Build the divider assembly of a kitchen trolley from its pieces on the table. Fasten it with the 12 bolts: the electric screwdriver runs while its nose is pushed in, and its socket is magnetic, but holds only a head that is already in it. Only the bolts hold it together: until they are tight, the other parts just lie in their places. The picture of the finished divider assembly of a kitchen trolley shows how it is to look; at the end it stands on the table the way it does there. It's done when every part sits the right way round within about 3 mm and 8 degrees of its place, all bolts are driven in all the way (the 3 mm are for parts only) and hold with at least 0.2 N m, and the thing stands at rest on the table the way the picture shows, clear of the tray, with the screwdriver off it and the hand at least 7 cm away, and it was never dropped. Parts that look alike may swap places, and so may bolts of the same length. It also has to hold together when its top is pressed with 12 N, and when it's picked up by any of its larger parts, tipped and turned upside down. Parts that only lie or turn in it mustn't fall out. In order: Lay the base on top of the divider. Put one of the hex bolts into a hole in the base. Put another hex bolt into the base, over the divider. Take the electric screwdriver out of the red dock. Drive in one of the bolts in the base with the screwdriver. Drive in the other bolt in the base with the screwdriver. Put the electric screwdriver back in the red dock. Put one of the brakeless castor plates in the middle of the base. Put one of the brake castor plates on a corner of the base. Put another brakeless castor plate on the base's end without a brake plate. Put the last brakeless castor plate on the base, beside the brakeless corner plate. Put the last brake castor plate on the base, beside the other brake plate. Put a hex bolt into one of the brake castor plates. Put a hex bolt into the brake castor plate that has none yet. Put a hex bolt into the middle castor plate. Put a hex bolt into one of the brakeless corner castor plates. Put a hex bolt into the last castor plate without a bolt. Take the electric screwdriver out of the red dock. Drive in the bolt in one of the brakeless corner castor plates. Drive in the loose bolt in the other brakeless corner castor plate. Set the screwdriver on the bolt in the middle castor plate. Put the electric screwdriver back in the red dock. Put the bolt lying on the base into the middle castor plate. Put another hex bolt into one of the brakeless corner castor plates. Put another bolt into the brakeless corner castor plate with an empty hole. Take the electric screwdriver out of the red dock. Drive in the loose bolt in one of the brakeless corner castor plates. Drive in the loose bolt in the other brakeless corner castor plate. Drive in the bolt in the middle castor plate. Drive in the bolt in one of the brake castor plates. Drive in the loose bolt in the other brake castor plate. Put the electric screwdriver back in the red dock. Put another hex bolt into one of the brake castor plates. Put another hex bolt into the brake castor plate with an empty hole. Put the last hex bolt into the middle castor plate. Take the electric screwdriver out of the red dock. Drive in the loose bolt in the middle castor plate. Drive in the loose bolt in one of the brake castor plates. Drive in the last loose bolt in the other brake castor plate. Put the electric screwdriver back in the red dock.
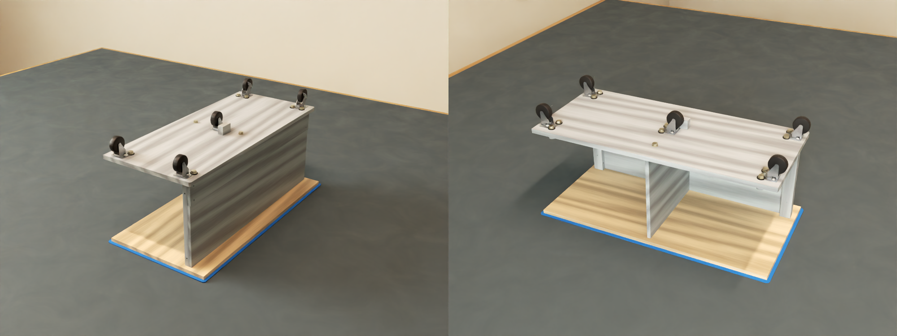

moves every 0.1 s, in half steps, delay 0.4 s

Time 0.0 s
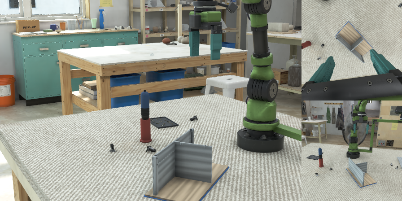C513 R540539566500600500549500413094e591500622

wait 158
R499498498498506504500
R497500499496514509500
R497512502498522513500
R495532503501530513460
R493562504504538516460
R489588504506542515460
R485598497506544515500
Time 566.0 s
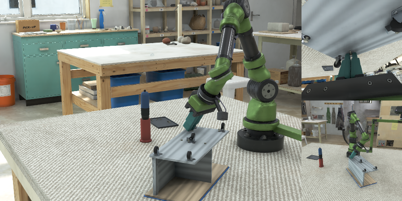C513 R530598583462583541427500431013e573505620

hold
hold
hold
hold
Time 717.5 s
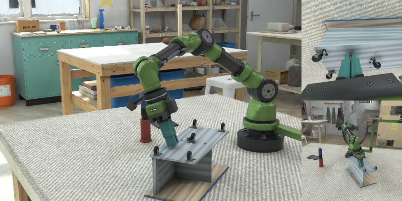C513 R516597542533594490530500595006e542532611

R562440548521516488500
R576456549515528473500
R573478534502540464500
R556494509487550461500
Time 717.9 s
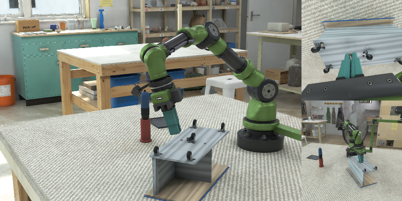C513 R519588546527596498531493595006e548525611

R521504476474554475500
R490512450470552496500
R467534443478538515500
R457554449492522526500
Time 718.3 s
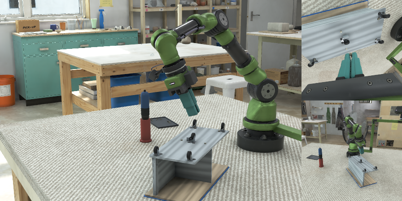C513 R534578555542591500547479586006e555516618

R463560464501510527500
R473558476508502523500
R481548488510496517500
R489536493510496513500
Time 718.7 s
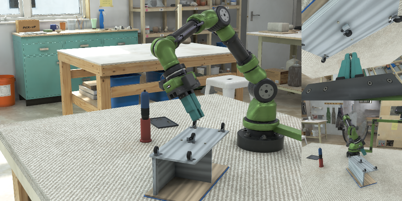C513 R533582547541586469573490567006e557513624

R494524497
R498514501
R499508503
R500506500
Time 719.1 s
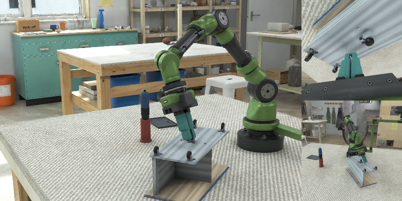C513 R527594541526592472576499565006e555516618

hold
R500502500500498500515
R500500500500498500506
hold
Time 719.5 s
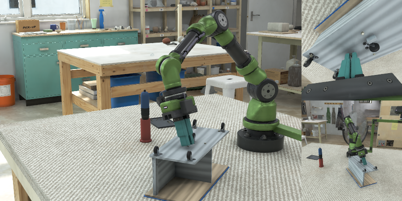C513 R526598541523594474575500566006e554517617

hold
hold
hold
hold
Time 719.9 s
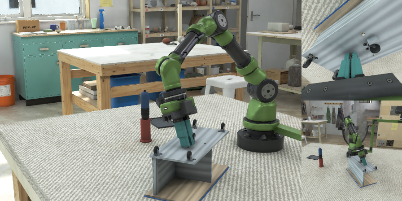C513 R526598541523594474575500566014e554517616

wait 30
R500500500495500496500
R500496500480500481500
R498494501466500469500
R498494501461500465500
R500494500461502465500
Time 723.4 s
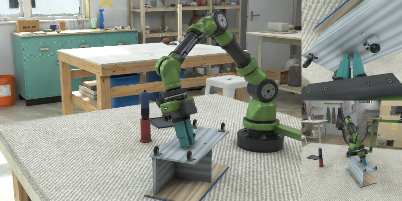C513 R526598541523594474575500566012e554517616

R501494502461502465500
R499494503460500466500
R498496501461500467500
R497498502462500466500
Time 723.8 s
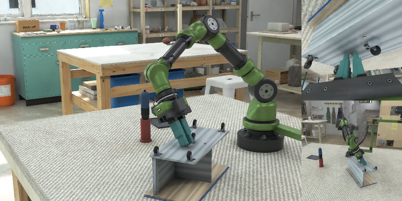C513 R526597541540580456575499566012e546522625

R498498504461500465500
R498500504467500470500
R498502501482500485500
hold
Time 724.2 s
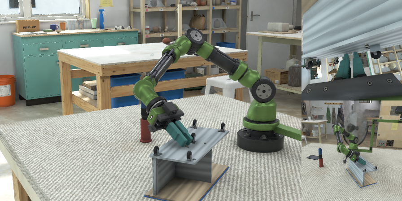C513 R526596541557550435575500566012e535535636

R500502500
hold
hold
hold
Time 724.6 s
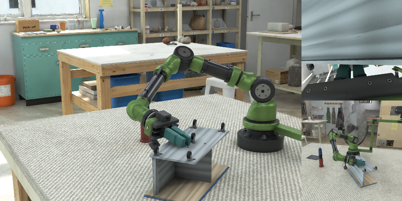C513 R526596542564522427575500566012e528550642

R500500500502500499488
hold
R500500500500500500500
hold
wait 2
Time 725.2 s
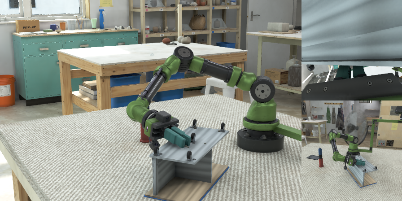C513 R526596542564522427575500566012e528550642

hold
hold
hold
hold
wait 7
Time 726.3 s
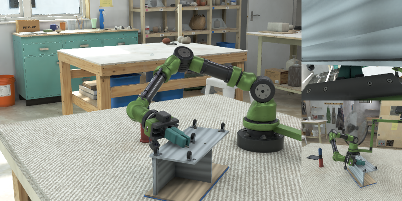C513 R526596542564522427575500566006e528550642

hold
hold
hold
hold
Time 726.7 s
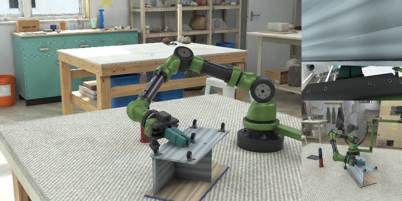C513 R526596542564522427575500566006e528550642

hold
hold
hold
hold
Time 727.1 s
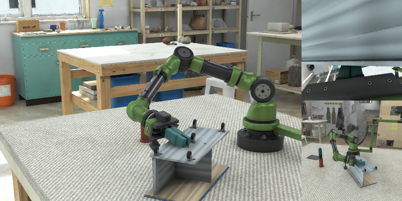C513 R526596542564522427575500566006e528550642

hold
hold
hold
hold
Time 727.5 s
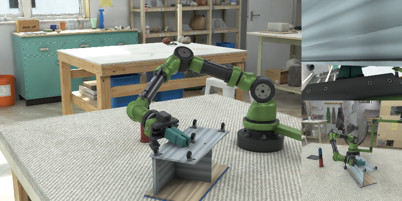C513 R526596542564522427575500566006e528550642

hold
R500496500
R500492500
R500486500
R499480498505502501500
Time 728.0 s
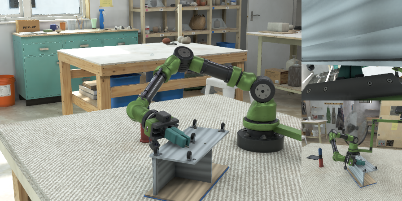C513 R526596542564522427575500566006e528550642

R499468494516506507500
R493454488529514514500
R483438482541524516500
R469430478547536517500
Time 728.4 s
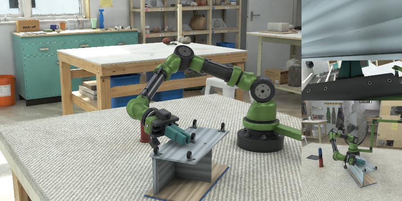C513 R526594542564523427575499566006e529549642

R456432475544546516500
R448442474539554512500
R448454477532560507500
R450466485528560505500
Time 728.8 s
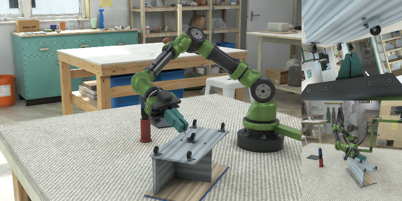C513 R523583539551547428584492553006e538532638

R459482493527558503500
R479498503531554501500
R501512518535548496500
R526528533543544491500
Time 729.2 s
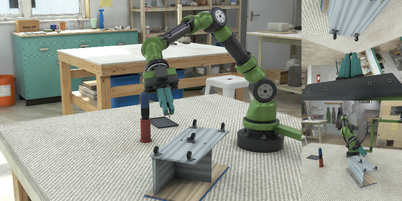C513 R512571534516570431599489512006e555515629

R552546546549538486500
R565556553551530485500
R563560549548522484500
R552560542542518485500
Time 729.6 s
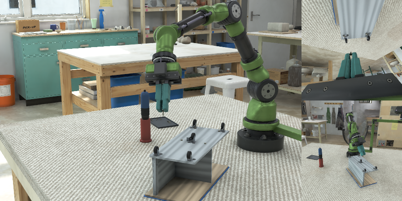C513 R509571536493586449595491471006e566509621

R537556532536516486500
R524544521527512491500
R512534514520508495500
R507522508512506498500
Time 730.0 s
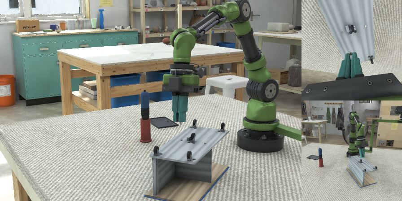C513 R522583547496599485586496448006e572507614

hold
R500502500502500499500
hold
hold
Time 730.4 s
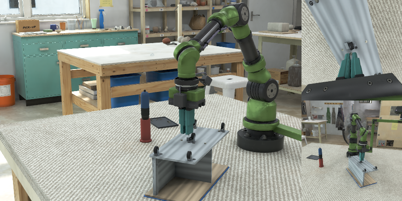C513 R526592551501600504581501441006e570510609

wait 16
R500508500
R502514499
R502514499
R500512500
